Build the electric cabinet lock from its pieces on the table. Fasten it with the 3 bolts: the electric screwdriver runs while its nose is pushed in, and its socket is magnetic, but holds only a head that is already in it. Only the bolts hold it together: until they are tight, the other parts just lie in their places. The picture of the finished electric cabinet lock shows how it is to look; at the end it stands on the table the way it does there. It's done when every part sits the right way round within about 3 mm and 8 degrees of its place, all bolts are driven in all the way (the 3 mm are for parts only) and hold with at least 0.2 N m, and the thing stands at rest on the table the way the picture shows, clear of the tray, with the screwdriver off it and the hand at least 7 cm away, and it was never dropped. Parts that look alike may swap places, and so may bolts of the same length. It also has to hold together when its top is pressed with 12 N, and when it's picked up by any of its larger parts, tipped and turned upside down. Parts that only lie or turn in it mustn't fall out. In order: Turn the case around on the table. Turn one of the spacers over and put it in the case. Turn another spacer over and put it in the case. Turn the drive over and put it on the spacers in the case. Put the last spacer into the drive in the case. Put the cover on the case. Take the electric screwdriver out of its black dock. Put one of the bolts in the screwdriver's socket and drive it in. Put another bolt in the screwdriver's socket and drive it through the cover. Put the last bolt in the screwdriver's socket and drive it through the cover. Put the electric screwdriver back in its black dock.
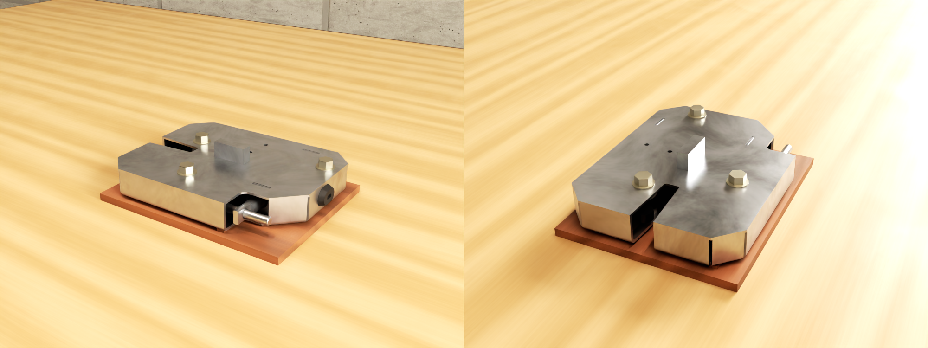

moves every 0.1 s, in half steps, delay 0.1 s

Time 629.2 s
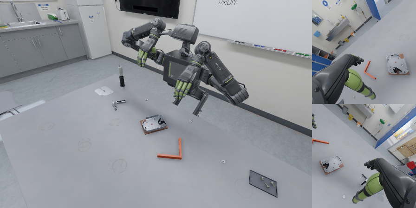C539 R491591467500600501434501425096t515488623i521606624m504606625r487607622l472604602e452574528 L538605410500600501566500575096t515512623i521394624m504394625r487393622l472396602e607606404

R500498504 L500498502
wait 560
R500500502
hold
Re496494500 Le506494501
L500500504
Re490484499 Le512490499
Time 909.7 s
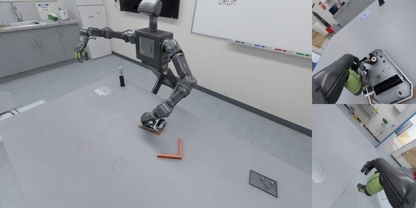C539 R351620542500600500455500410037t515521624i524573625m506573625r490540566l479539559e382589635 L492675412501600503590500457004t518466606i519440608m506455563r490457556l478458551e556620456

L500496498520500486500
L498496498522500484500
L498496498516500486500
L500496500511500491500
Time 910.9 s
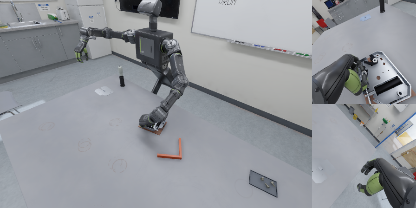C539 R351620542500600500455500410037t515521624i524573625m506573625r490540566l479539559e382588635 L492675412514597520590496457004t518466606i519440608m506455563r490457556l478458551e542618452

hold
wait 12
Lt501493496
L500500502t501488494i501510495m500500501r500500501l500500501
L500502502t502483491i503514492
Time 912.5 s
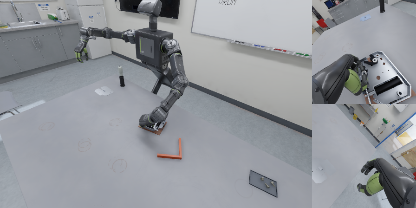C539 R351620542500600500455500410037t515521624i524573625m506573625r490540566l479539559e382588635 L492675412514597520590496457004t518466606i519440608m506455563r490457556l478458551e542618452

L500502502
Lt502484491i500514491r499500500l500500499
Lt502494497i493505497r500500499l500500499
Lt502502501i493497501r500500499l500500499
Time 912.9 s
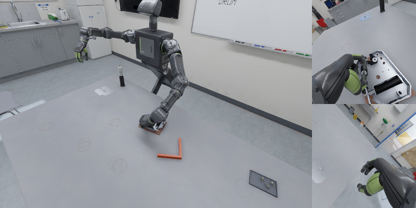C539 R351620542500600500455500410037t515521624i524573625m506573625r490540566l479539559e382588635 L492676412514597520590496457000t516464606i528444607m506455563r490457557l478458552e542618452

Lt502505502i494495501r501500500l500500501
Lt501506501i499494500
Lt499507500i498492500m500501503r500500503l501502502
Lm500501507r499501504l501502503
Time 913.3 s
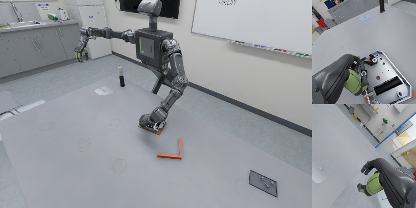C539 R351620542500600500455500410037t515521624i524573625m506573625r490540566l478540559e382589635 L492676412514597520590496457007t518469607i521438608m506455563r491457556l478458552e541618452

Lt499502500i497498500m500501507l501503504
Lm500500506r500503504l500501505
Lt500499500m500500504r500502504l500500504
Li499500500m500500503
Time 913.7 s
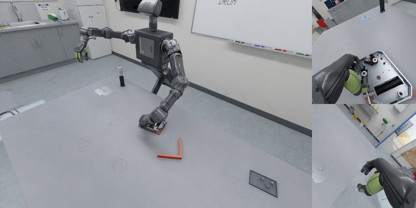C539 R351620542500600500455500410037t515521624i524573625m506573625r490540566l478540559e382588635 L492676412514597520590496457013t517473607i518433608m506457571r490459561l479461556e541618452

Lr500500502l501500502
Lr500500502
hold
Lr500500502
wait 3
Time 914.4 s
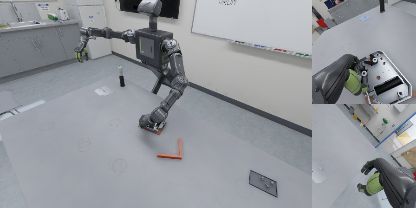C539 R351620542500600500455500410037t515521624i524573625m506573625r490540566l478540559e382588635 L492676412514597520590496457012t517472607i517433608m506457574r490460566l479461559e541618452

L502490500
L502476502
L502452504
L502430504
L502426504e517472490
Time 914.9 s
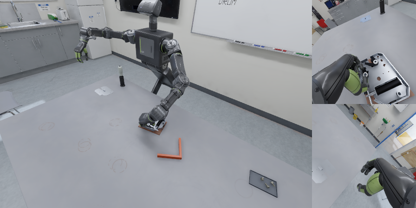C539 R351620542500600500455500410037t515521624i524573625m506573625r490540566l478540559e382588635 L492671412514597520590496457012t517472607i517433608m506457574r490460566l479461559e544617452

L500436504
L500460502
L500484502
hold
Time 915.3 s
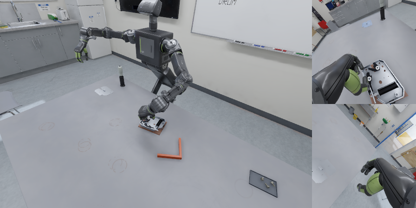C539 R351620542500600500455500410037t515521624i524573625m506573625r490540566l478540559e382588635 L491658413514597520590496457012t517472607i517433608m506457574r490460566l479461559e547612451

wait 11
L502498500
hold
hold
hold
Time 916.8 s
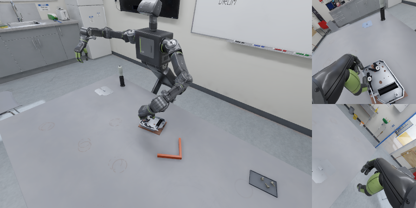C539 R351620542500600500455500410037t515521624i524573625m506573625r490540566l478540559e382588635 L492658413514597520590496457012t517472607i517433608m506457574r490460566l479461559e547612451

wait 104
R511506495500502500500t500510500i500490500m500490500 L500488502
R526524485500506500500t500509499i499497500m500496499r500500499 L500470500
R545544470500508500500t502523494i499490498m500489497r500500497l500500498 L500454502498496500500
R560558460500510500500t504536485i498483494m499483493l501500497 L497448510496486502500
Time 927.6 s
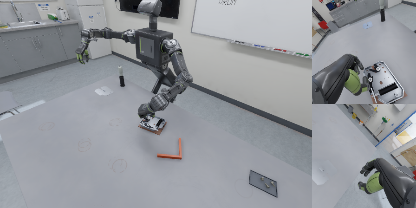C539 R355624539500600500453500412023t515529624i523567625m506567625r490540566l478540559e382589635 L491654413514597520590496457012t517472607i517433608m506457574r490460566l479461559e547611450

R569566455500514500500t504535482i498480493m499481492r500500497 L494444519492474503500
R569566455500514500500t503522488r500500497l501501498 L489444527490468503500
R567568457500512502500t501510496i498489497m500494499r500500497l500500498 L483444532490466503500
R565572456500514500500t498478509i500505503m501512507r500501503l500499503 L480444538489466505500
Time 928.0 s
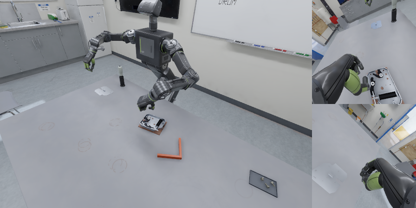C539 R369639530500600500445500417000t517553615i523558622m505551619r490540562l479540556e379595628 L489642417509598516597495475012t517472607i517433608m506457574r490460566l479461559e556609452

R563572456500514500500l500499504 L480444540489466505500
R561570456500514500500 L480444538489466505500e543474508
R554574463500512500500r500500502e498556439 L482444536489466505500
R541580474500512500500 L484444537489466505500
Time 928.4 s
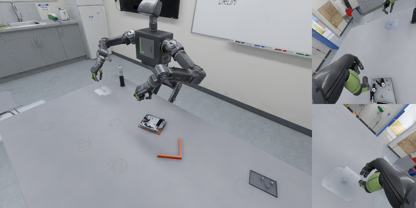C539 R383655520500600501436501423015t515532624i523563625m506563625r490541565l479539559e377607615 L484630424503600508600497502012t517472607i517433608m506457574r490460566l479461559e567605454

R524574484500510502500 L487448533490468503500
R513562495 L487460527492474503500
R502540500500502500500 L490474519496484504500
R500518502 L497488510498492502500
